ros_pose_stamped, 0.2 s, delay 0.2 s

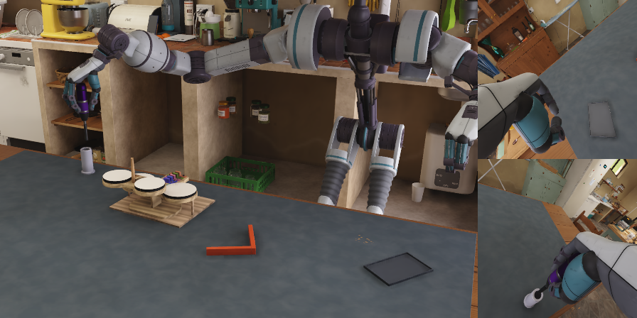R 583 -821 1010, 3 -1 -100, 74 -67 3, 25, tips 22 36 153, 34 80 155, 10 82 154. L 690 400 1036, 0 0 -100, -99 17 0, 0, tips 24 -44 134, 27 -72 135, 9 -54 93. Base. Camera 2017 472 1547, -84 -41 -37, -44 90 0
right_pose: {position: {x: 0.5831, y: -0.8205, z: 1.0100}, orientation: {x: 0.914, y: 0.405, z: 0.013, w: 0.010}}
right_gripper: {position: 0.0246}
right_thumb: {thumb_x: 0.0221, thumb_y: 0.0362, thumb_z: 0.1528}
right_index: {index_x: 0.0338, index_y: 0.0800, index_z: 0.1547}
right_middle: {middle_x: 0.0095, middle_y: 0.0823, middle_z: 0.1539}
left_pose: {position: {x: 0.6898, y: 0.4000, z: 1.0363}, orientation: {x: -0.644, y: 0.765, z: 0.000, w: 0.001}}
left_gripper: {position: 0.0000}
left_thumb: {thumb_x: 0.0245, thumb_y: -0.0440, thumb_z: 0.1335}
left_index: {index_x: 0.0270, index_y: -0.0722, index_z: 0.1354}
left_middle: {middle_x: 0.0087, middle_y: -0.0543, middle_z: 0.0925}
base: {forward: 0.0000, left: 0.0000, turn_left: 0.000}

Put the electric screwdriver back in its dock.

right_pose: {position: {x: 0.5817, y: -0.8305, z: 1.0120}, orientation: {x: 0.920, y: 0.392, z: 0.011, w: 0.014}}
right_gripper: {position: 0.0095}
right_thumb: {thumb_x: 0.0225, thumb_y: 0.0582, thumb_z: 0.1459}
right_index: {index_x: 0.0324, index_y: 0.0729, index_z: 0.1527}
right_middle: {middle_x: 0.0090, middle_y: 0.0672, middle_z: 0.1476}
left_pose: {position: {x: 0.6897, y: 0.4004, z: 1.0361}, orientation: {x: -0.644, y: 0.765, z: 0.000, w: 0.001}}
left_thumb: {thumb_x: 0.0247, thumb_y: -0.0444, thumb_z: 0.1328}
left_index: {index_x: 0.0270, index_y: -0.0716, index_z: 0.1352}
left_middle: {middle_x: 0.0087, middle_y: -0.0543, middle_z: 0.0926}
base: {forward: -0.0001, left: 0.0000, turn_left: 0.000}
